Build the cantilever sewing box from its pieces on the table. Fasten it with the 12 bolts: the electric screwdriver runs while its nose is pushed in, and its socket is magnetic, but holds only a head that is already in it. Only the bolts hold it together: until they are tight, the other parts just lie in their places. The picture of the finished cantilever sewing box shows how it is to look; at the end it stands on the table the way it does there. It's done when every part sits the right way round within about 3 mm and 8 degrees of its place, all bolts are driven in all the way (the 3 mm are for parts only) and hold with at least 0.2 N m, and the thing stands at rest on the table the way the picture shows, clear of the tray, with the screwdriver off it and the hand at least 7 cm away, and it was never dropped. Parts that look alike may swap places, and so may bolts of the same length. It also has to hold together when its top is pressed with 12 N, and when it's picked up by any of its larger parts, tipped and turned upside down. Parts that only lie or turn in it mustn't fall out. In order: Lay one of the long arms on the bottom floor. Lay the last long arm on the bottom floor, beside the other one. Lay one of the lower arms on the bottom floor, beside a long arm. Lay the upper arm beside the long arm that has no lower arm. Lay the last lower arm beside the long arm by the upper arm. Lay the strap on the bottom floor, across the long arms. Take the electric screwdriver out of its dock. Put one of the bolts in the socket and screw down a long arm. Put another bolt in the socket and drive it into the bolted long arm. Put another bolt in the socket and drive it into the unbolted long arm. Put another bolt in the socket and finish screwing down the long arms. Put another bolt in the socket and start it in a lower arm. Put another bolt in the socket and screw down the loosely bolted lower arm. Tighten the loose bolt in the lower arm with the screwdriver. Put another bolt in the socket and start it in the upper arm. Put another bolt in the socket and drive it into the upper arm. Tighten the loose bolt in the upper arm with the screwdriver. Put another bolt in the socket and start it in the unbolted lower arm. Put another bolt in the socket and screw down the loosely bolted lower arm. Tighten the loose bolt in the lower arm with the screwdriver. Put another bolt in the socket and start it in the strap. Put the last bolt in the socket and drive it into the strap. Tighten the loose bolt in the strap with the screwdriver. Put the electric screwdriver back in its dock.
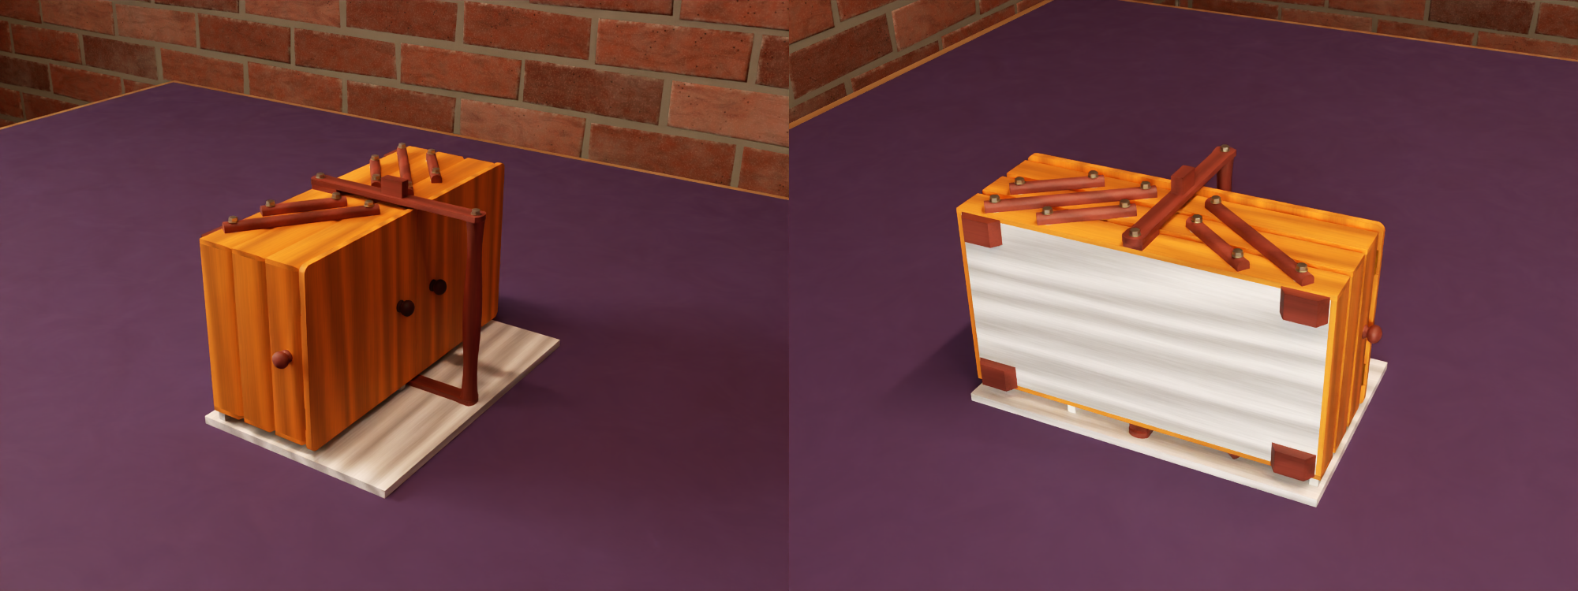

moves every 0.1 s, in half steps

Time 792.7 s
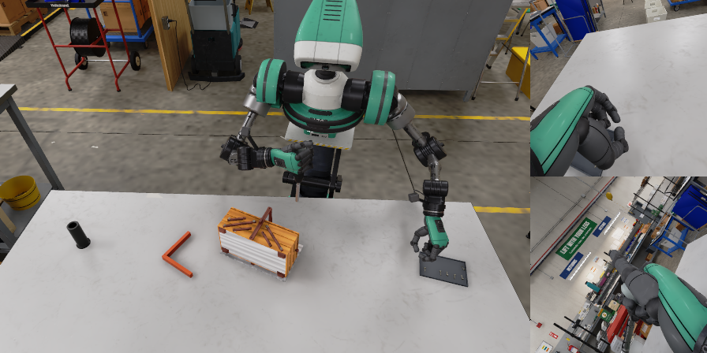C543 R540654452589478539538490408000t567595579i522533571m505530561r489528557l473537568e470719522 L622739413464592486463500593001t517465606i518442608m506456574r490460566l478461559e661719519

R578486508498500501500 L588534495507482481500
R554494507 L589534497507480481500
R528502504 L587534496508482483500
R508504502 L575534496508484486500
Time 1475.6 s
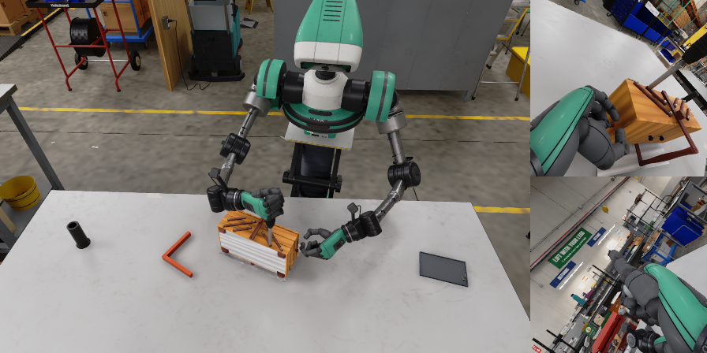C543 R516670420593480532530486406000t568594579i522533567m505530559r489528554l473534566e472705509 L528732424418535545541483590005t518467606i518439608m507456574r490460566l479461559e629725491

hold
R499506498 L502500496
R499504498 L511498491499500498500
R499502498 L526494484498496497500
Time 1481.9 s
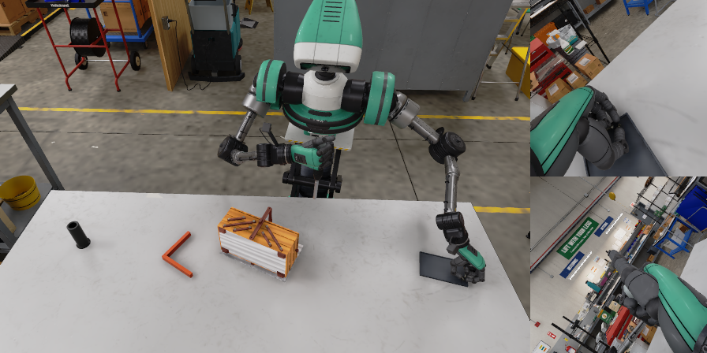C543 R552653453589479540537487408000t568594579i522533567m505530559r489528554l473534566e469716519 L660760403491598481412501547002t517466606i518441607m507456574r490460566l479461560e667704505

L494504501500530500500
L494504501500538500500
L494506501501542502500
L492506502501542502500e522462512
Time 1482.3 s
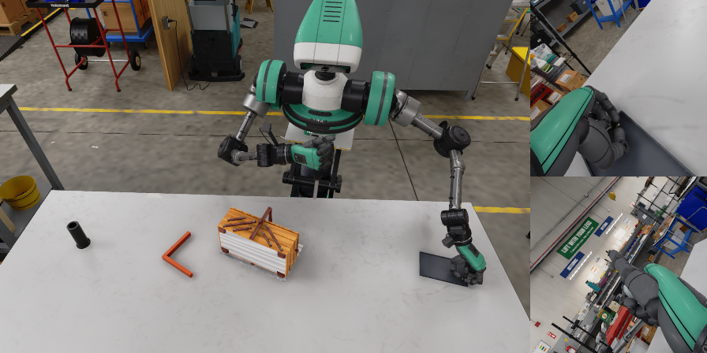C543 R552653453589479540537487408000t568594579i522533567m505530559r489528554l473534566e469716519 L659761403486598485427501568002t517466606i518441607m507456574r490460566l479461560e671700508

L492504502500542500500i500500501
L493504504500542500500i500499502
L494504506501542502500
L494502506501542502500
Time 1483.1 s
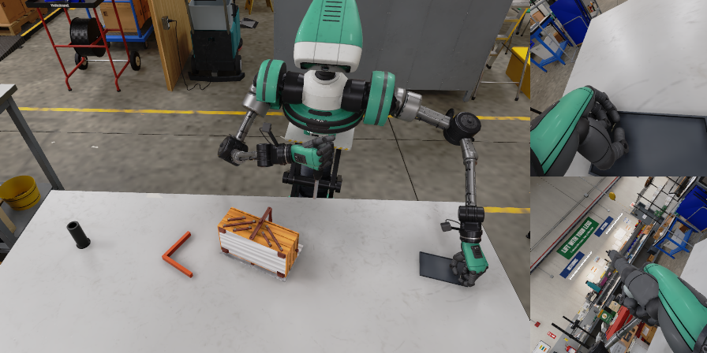C543 R552653453589479540537487408000t568594579i522533567m505530559r489528554l473534566e469716519 L656761405481598494478501598003t517466606i518440609m507456575r490460566l479461560e676687510

L496504505503542501500
L495504508503542501500i499501499
L495504508501542502500
L496504509501542502500
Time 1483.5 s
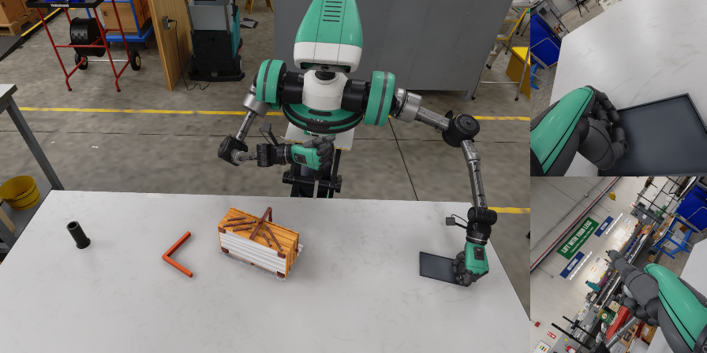C543 R552653453589479540537487408000t568594579i522533567m505530559r489528554l473534566e469716519 L655761406480598500507501600003t517466606i518440608m507456575r490460566l479461560e676689510

L496504509500542500500
L496504509502542499500
L495504508503542501500
L495504508503542501500
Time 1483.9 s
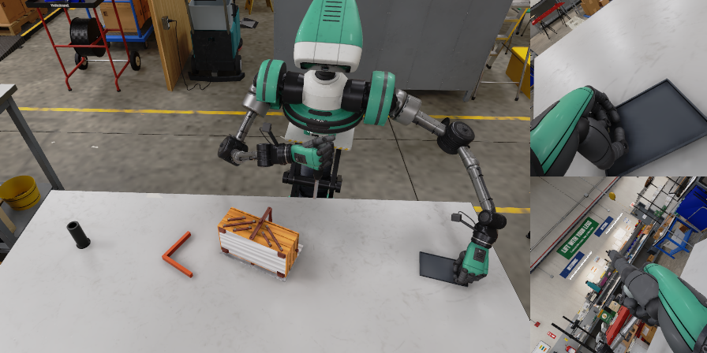C543 R552653453589479540537487408000t568594579i522533567m505530559r489528554l473534566e469716519 L655761408481598507536500593002t517465606i518441607m507456575r490460566l479461560e673695508

L498502508501542502500
L500500507500542500500
L501500509500542500500
L501500509502542499500
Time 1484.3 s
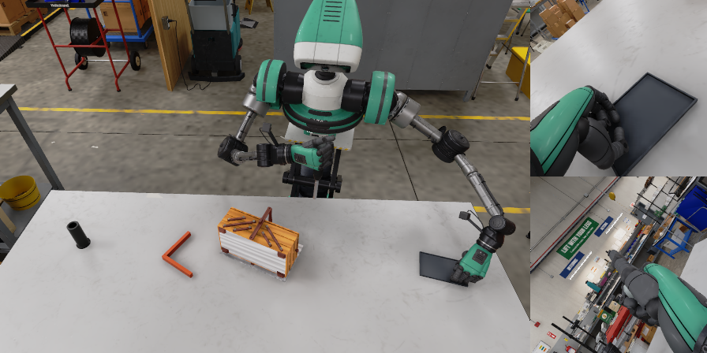C543 R552653453589479539537487408000t568594579i522533567m505530559r489528554l473534566e469716519 L655761409484598512562501579002t517465606i518441608m507456575r490460566l479461560e668700503

L501500509502542499500t501501501
L501500506500540500500i500499501
L503500505500536500500
L503502505502532499500t500501501
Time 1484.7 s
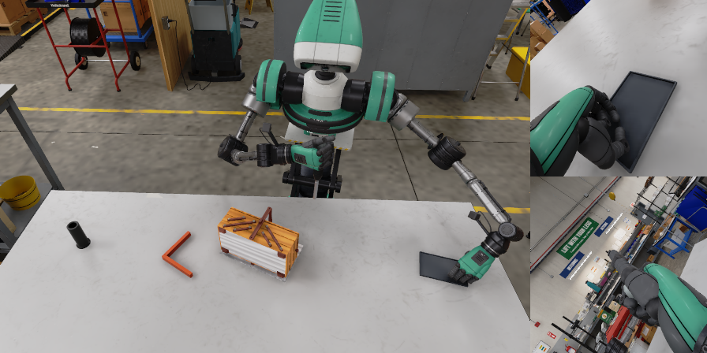C543 R552653453589479540537487408000t568594579i522533567m505530559r489528554l473534566e469716519 L656761411488598516581500559002t518465606i518440608m507456575r490460566l479461560e661701494

L500502504502528499500
L500502504500526500500t499501501
L502502503500524500500
L504502502502522499500
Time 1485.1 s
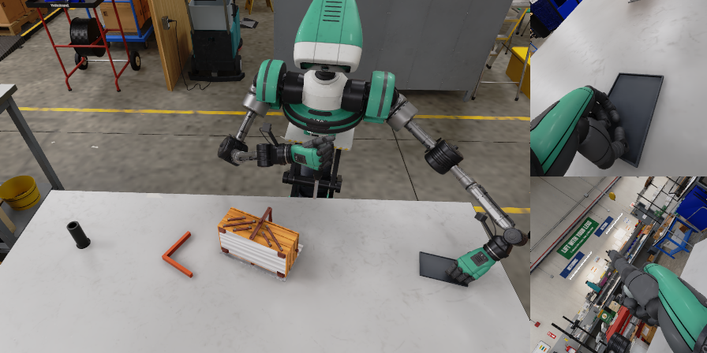C543 R552653453589479540537487408000t568594579i522533567m505530559r489528554l473534566e469716519 L656761411491598518590501543002t518465606i518440608m507456575r490460566l479461560e655699486

L504502502502520499500
L503502505502518499500i499500500
hold
L501500502t499502501i499499500
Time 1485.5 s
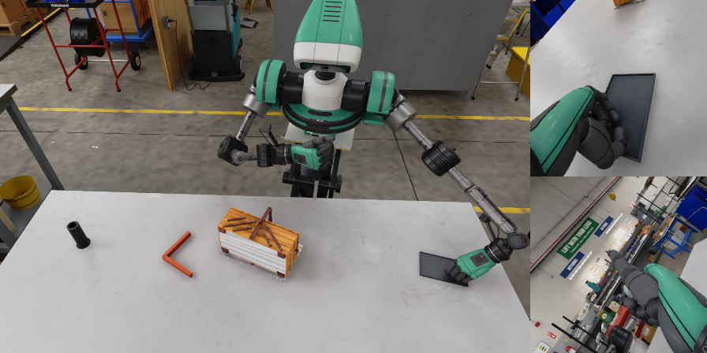C543 R552653453589479540537487408000t568594579i522533567m505530559r489528554l473534566e469716519 L656761412493598520594500533002t517465606i518440608m507456575r490460566l479461560e648694478

L501496502t500503501
L501490502
L502488499500494500500t500501500i500500499
L504486495498484501500t500499499i500501499
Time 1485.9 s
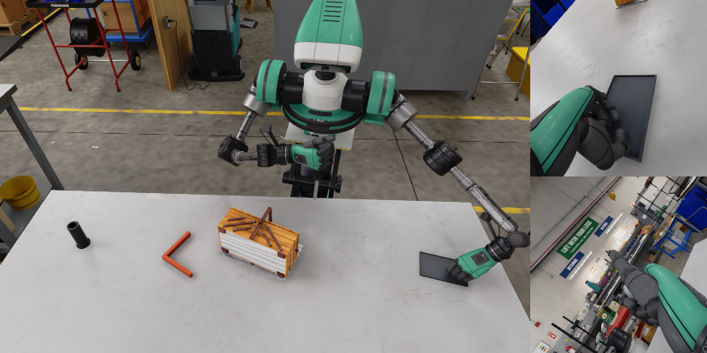C543 R552653453589479540538487408000t568594579i522533567m505530559r489528554l473534566e469716519 L657759412493598520593500536005t517467607i518440608m507456575r490460566l479461560e650695480

L507486493498470501500t500498499i500501500
L512484493500458500500t500498500i500501501
L514482492500452500500t501497499i501502499m500500499
L512484493498454501500t501494497i501506497m500500497r500500497l500500497
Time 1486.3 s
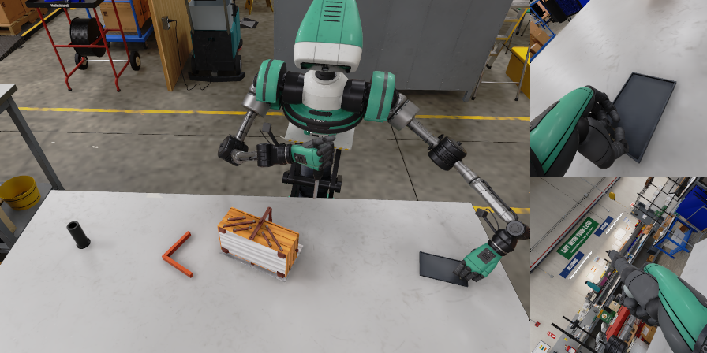C543 R552653453589479540538487408000t568594579i522533567m505530559r489528554l473534566e469716519 L659756410488598517579500562001t518465606i519441607m507456574r490460566l479461560e660699491

L507488493498466501500t501491495i501508495l501500497e537494541
L504492495498478501500i501507497m500500497r500500497
L502494496500488500500t499504503i499496503m499500502r500500502l500500502
Lr500500502l500500502
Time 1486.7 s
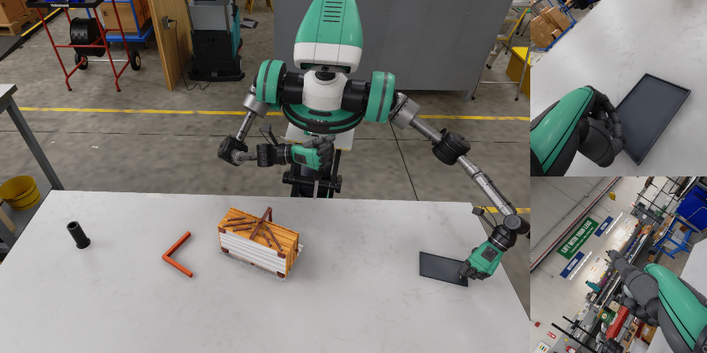C543 R552653453589479540537487408000t568594579i522533567m505530559r489528554l473534566e469716519 L659755409485598514569500572000t518461605i519445606m506457572r490460564l479461558e666698497

Lr500500502
L501500502t500502501m500500501r500500501l500500501
Lr500500501
hold
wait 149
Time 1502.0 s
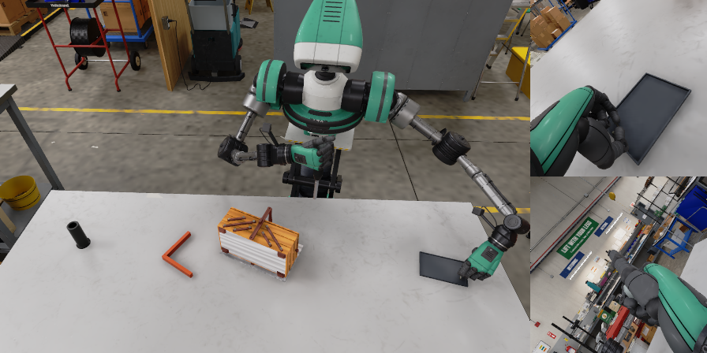C543 R552653453589479540537487408000t568594579i522533567m505530559r489528554l473534566e469716519 L660755409485598514569500572000t517464607i518442608m506456574r490460566l478461559e666698497

Le493512500
Le486526499
L498500501e479534496
Le475534494
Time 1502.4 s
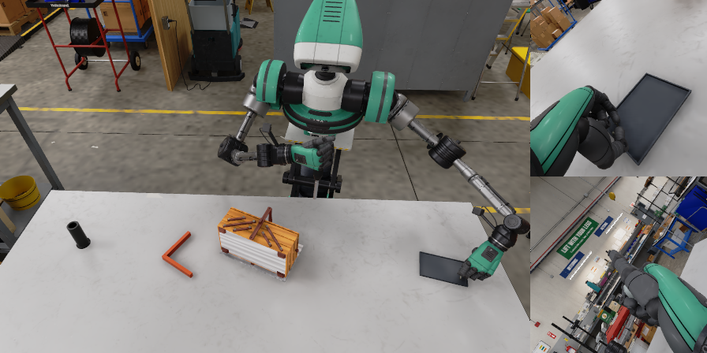C543 R552653453589479540537487408000t568594579i522533567m505530559r489528554l473534566e469716519 L659755409485598514569500572000t517464607i518442608m506456574r490460566l478461559e663702497

Le472532493
L501500502500500500500e470530490
Le468530489
Le466526486
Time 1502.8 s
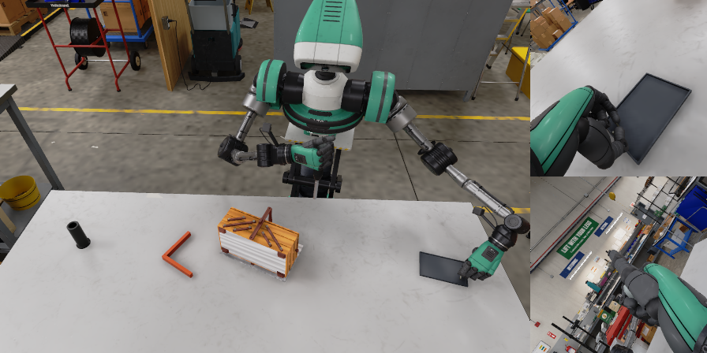C543 R552653453589479540537487408000t568594579i522533567m505530559r489528554l473534566e469716519 L660755409485598514569501573000t517464607i518442608m506456574r490460566l478461559e657709495

Le464524484
hold
Le487506494
hold
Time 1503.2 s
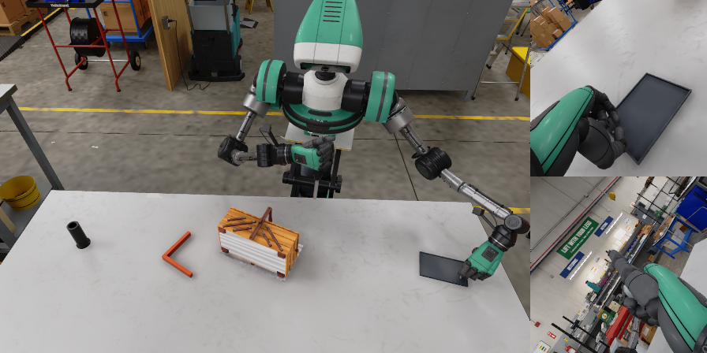C543 R552653453589479540537487408000t568594579i522533567m505530559r489528554l473534566e469716519 L660755409485598514569500573000t517464607i518442608m506456574r490460566l478461559e652712493

L498498501
hold
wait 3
L500496500
L500488500
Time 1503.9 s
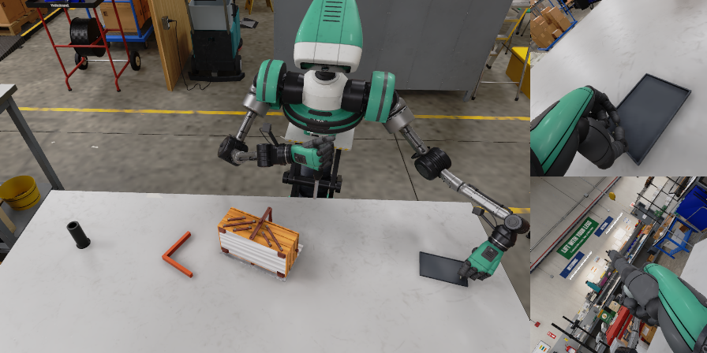C543 R552653453589479540537487408000t568594579i522533567m505530559r489528554l473534566e469716519 L659754409485598514569500572000t517464607i518442608m506456574r490460566l478461559e652712492

L499480498500494500500
L496484490500478500500
L492492484500460500500t500501500i500499500
L488502481500448500500
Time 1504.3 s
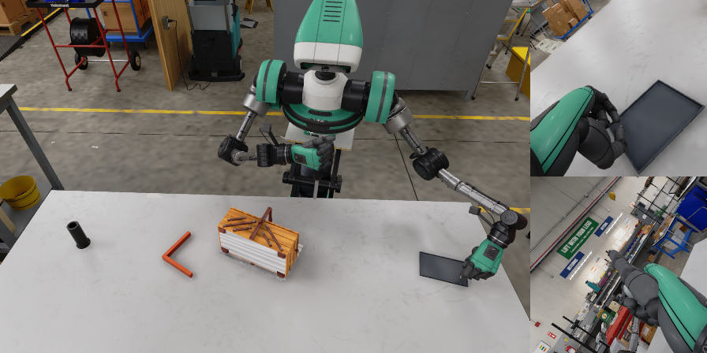C543 R552653453589479540537487408000t568594579i522533567m505530559r489528554l473534566e469716519 L658752406483598511553500585001t517465607i518441608m506456574r490460566l478461559e652715495

L490504480500440500500
L493504481498438501500
L496500486497438499500
L500496493499438498500
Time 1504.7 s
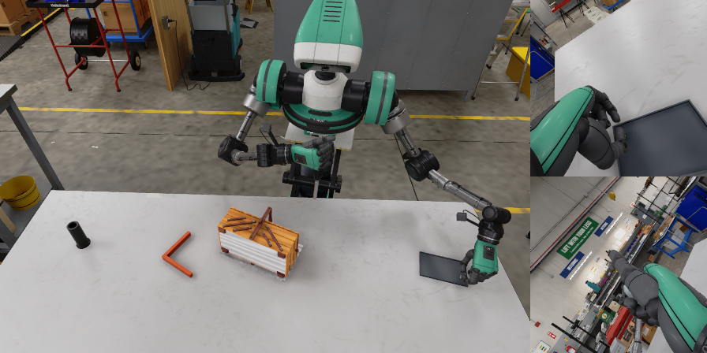C543 R552653453589479540538487408000t568594579i522533567m505530559r489528554l473534566e469716519 L657753402480598502512501599002t517465607i518441608m506456574r490460566l478461559e648723502

L503494498500438500500
L507492503500438500500e473530524
L509492511500438500500
L510490517500436500500
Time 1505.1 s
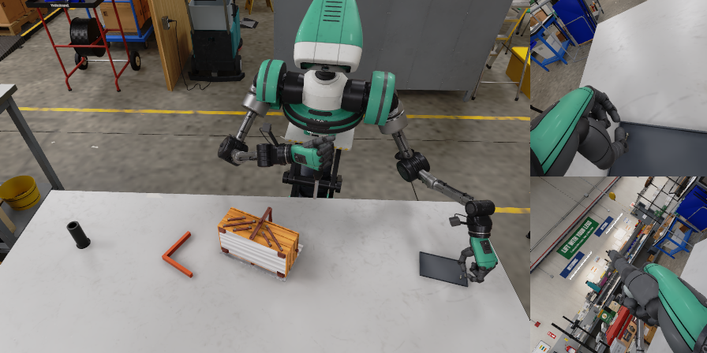C543 R552653453589479540538487408000t568594579i522533567m505530559r489528554l473534566e469716519 L658751402480598494473501596002t517465607i518441608m506456574r490460566l478461559e643729507

L513494520500438500500
L512502519500448500500
L508514516502460499500
L504522510502478499500
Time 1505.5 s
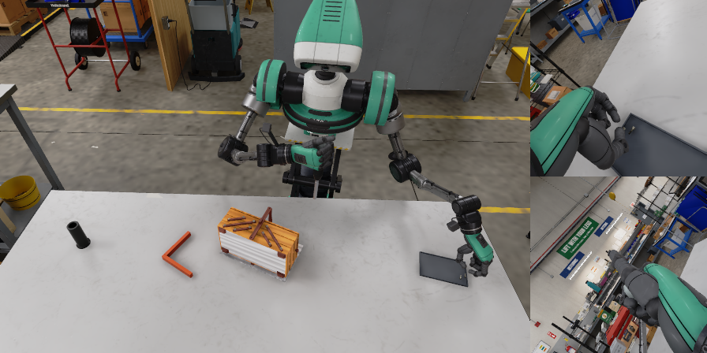C543 R552653453589479540538487408000t568594579i522533567m505530559r489528554l473534566e469716519 L661752406484598486437501578002t517465607i518441608m506456574r490460566l478461559e638734511

L499524503
L500514500
hold
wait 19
L498502501
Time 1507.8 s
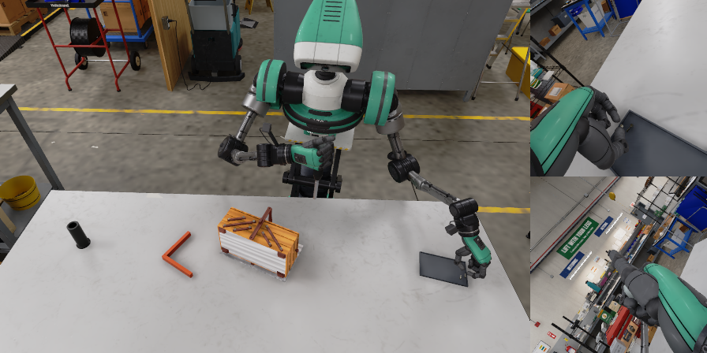C543 R552653453589479540537487408000t568594579i522533567m505530559r489528554l473534566e469716519 L661755406485598486437501577002t517465607i518441608m506456574r490460566l478461559e637734511

L494510499501500502500
L492518495
L489522493
L489524493500498500500
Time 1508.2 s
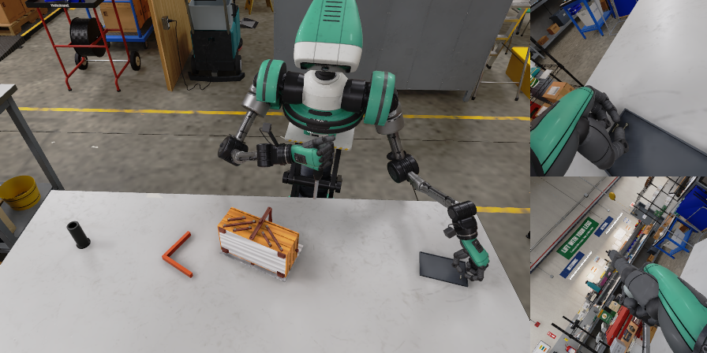C543 R552653453589479540537487408000t568594579i522533567m505530559r489528554l473534566e469716519 L660757406484598487437500577002t517465607i518441608m506456574r490460566l478461559e636735511

L492518495
L497512499500500500500
L498506501500510500500
L498504501500520500500
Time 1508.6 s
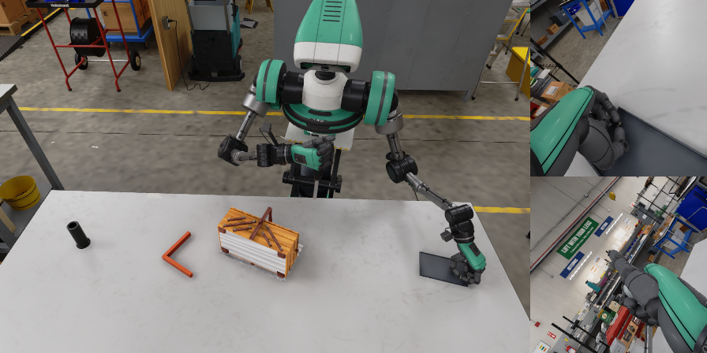C543 R552653453589479540537487408000t568594579i522533567m505530559r489528554l473534566e469716519 L658761405484598487438500578002t517465607i518441607m506456574r490460566l478461559e635735511

L499504503500530500500
L498504504500536500500
L496504505501540502500
L493504504501542502500
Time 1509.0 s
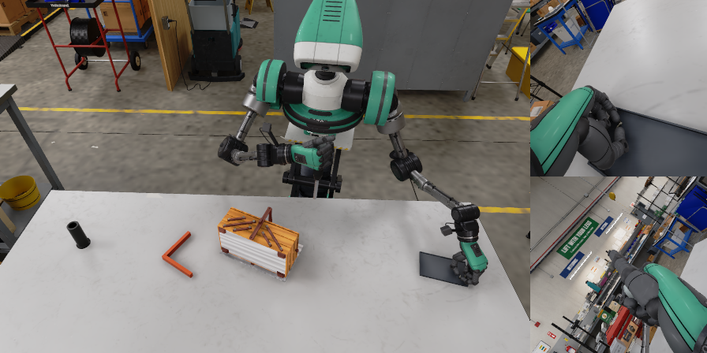C543 R552653453589479540537487408000t568594579i522533567m505530559r489528554l473534566e469716519 L658761405482598490455501589002t517465607i518441608m506456574r490460566l478461559e640733513

L496502505500542500500
L496500505500542500500
L498500504501540502500
L498500504501540502500
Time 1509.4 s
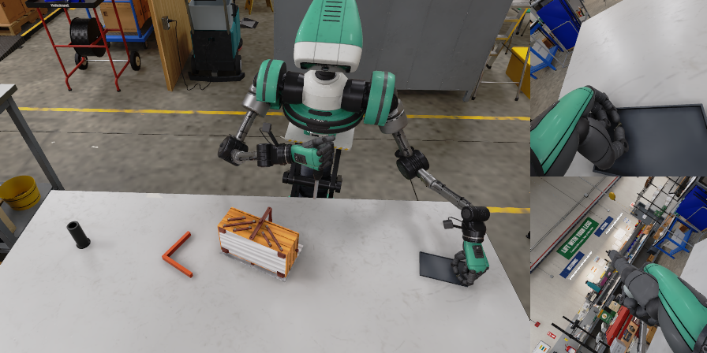C543 R552653453589479540537487408000t568594579i522533567m505530559r489528554l473534566e469716519 L657761406480598497487500599001t518465606i518441608m506456574r490460566l478461559e646730512

L496502505500540500500
L496500505500540500500
L499500506500534500500t500501501
L500500504500530500500
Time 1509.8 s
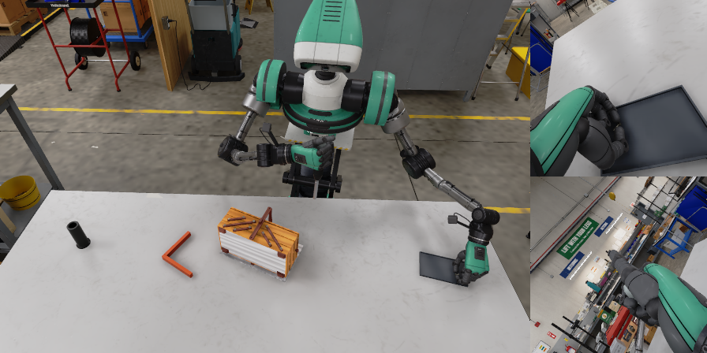C543 R552653453589479540537487408000t568594579i522533567m505530559r489528554l473534566e469716519 L656761407480598503514500599001t518465606i518441608m506456574r490460566l478461559e649726509

L500500504500526500500t500502501
L499500503500524500500
L499500503500522500500
L499500503501520502500
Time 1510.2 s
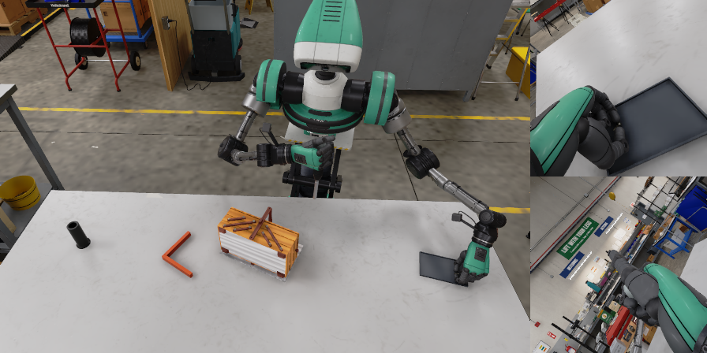C543 R552653453589479540537487408000t568594579i522533567m505530559r489528554l473534566e469716519 L656761408481598507532500595001t518465606i518441608m506456574r490460566l478461559e651724506

L500500504501518502500
L500500504500516500500
L499500503500510500500
L498500501500504500500t500503501i500499500
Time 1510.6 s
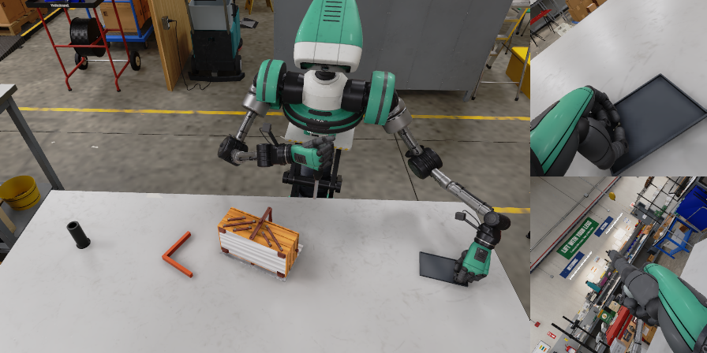C543 R552653453589479540537487408000t568594579i522533567m505530559r489528554l473534566e469716519 L656761409481598509542500591002t518465606i518441608m506456574r490460566l478461559e652722504

L500494500
L500490500
L502486499500492500500
L504484500500482500500t500499499
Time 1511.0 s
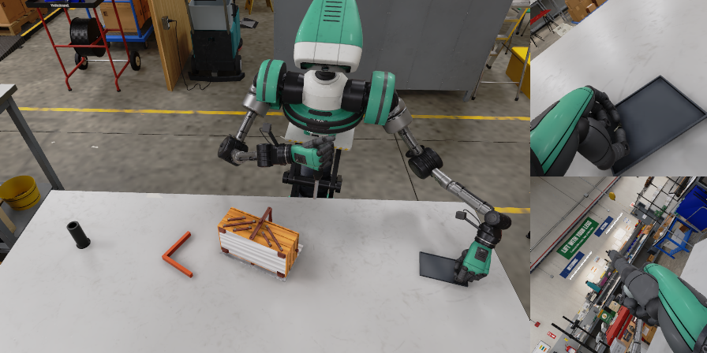C543 R552653453589479540537487408000t568594579i522533567m505530559r489528554l473534566e469716519 L656760409481598509541499591005t518468607i518440608m506456574r490460566l478461559e652722504

L508484502500468500500t500498499
L511486503500458500500t500497499i500501500
L513486502500454500500t500497499i500503499
L513484502500456500500t501495498i501505498m500500497r500500497l501500498
